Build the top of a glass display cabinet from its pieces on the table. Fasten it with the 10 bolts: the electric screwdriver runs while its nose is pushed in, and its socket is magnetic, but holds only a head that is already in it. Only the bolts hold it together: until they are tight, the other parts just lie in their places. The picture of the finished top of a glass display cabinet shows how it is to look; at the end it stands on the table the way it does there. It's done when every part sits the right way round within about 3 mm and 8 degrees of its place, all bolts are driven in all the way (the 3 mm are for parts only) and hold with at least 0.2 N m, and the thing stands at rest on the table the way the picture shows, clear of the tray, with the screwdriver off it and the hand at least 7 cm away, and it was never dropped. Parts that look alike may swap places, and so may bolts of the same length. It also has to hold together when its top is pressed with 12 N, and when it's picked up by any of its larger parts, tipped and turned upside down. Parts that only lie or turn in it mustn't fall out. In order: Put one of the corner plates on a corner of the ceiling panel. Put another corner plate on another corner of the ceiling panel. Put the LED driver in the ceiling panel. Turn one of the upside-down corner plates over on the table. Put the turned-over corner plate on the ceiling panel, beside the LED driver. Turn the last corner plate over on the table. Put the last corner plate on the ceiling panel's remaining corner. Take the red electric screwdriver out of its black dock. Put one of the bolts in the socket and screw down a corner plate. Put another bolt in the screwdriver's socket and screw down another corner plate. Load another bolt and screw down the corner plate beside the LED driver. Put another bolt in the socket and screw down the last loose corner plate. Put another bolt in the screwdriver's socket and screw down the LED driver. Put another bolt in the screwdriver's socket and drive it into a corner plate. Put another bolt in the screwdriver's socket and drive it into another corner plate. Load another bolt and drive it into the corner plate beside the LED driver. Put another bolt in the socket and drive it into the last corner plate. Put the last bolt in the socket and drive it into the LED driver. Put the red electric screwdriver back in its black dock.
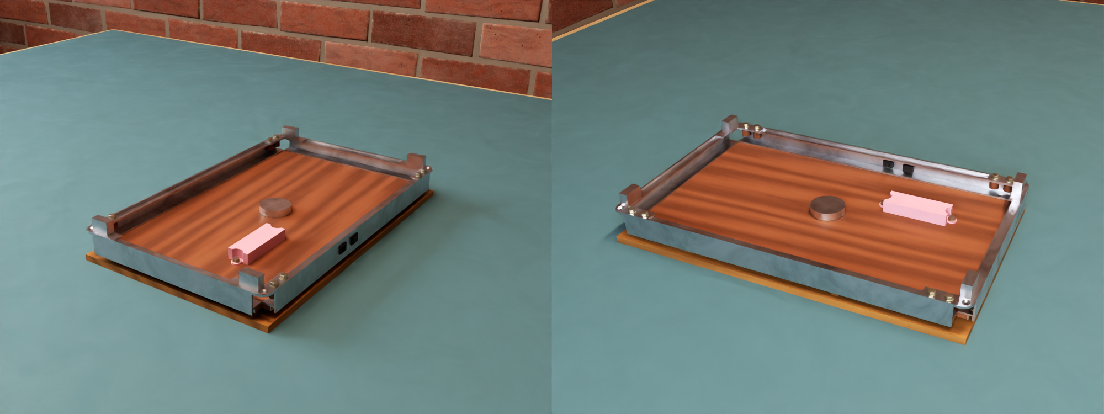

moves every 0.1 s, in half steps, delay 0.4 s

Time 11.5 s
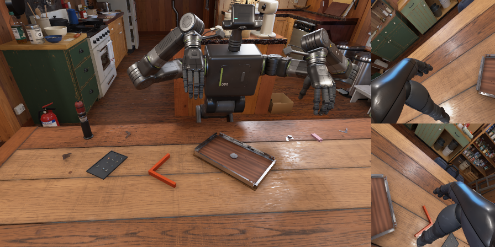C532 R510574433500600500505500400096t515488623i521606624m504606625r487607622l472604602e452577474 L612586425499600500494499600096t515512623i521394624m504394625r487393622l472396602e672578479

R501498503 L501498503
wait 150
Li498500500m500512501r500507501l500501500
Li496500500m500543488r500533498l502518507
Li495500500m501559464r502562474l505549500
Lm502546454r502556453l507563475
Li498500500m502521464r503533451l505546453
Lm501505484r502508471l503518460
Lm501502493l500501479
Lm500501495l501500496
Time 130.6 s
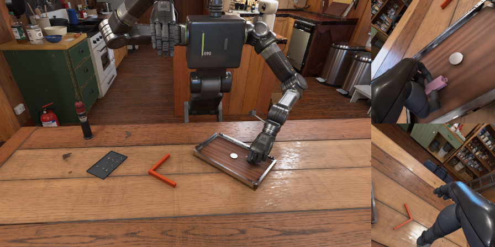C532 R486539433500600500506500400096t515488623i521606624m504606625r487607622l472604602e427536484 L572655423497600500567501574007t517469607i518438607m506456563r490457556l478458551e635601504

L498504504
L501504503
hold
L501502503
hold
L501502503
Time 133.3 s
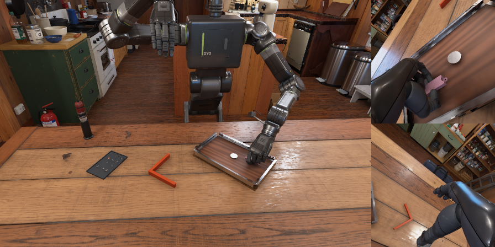C532 R486539433500600500506500400096t515488623i521606624m504606625r487607622l472604602e427536484 L572656424498600500567502574005t517467606i518439607m506456563r490456556l478458551e634603505

Lt500503501i500498500
Lt500504501i500497500
Lt500507502i499493500m500500502r500501501l500501501
Lt500509501i499491501m500501506r500503503
Lt500510501i499494501m500502507r500501505l500502506
Lt499508501m500501507r500501505l500502507
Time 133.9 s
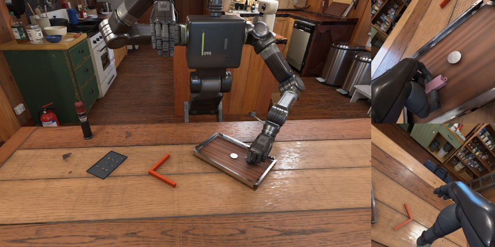C532 R486539433500600500506500400096t515488623i521606624m504606625r487607622l472604602e427536484 L572656424497600500567502574006t517468605i518438607m506456563r490456556l479458551e634603505

L501498503t499506501m500500505r500501506
L502480501m500499504r500501505l500500503
L502460501t500500501i500501500r500501504
L500442500t500495499i500504499m500500499r500500499l500500499
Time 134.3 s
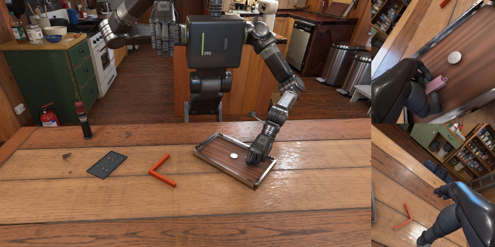C532 R486539433500600500506500400096t515488623i521606624m504606625r487607622l472604602e427536484 L572656424498600500567501574017t517476606i517430607m506457568r490459558l479460553e634603505

L501442503t501494498i501505498m500500497r500500497l501500497
L502460501t501498499i500498500m500500501r500500501l500500501
L502482501r500500502
Lt500501501i499496501l500500502
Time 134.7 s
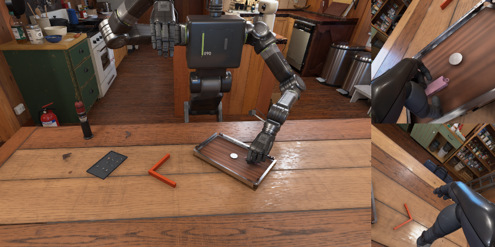C532 R486539433500600500506500400096t515488623i521606624m504606625r487607622l472604602e427536484 L572653424498600500567501574023t516481607i517430608m506456573r490459565l479461559e635602505

Lr500500501l500500501
hold
hold
hold
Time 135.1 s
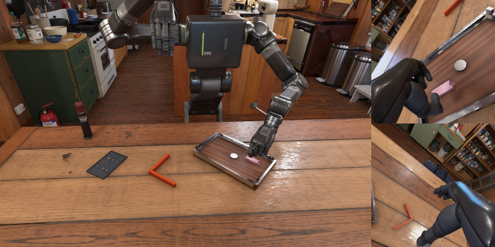C532 R486539433500600500506500400096t515488623i521606624m504606625r487607622l472604602e427536484 L572645424498600500567501574018t517476606i517430607m506457573r490460565l479461559e636600504

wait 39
L502494501500498500500
L505476503500494500500
L518458504500490500500
L548450512500478500500
L576454521501468498500
L594456525501462498500
L599456525501460498500
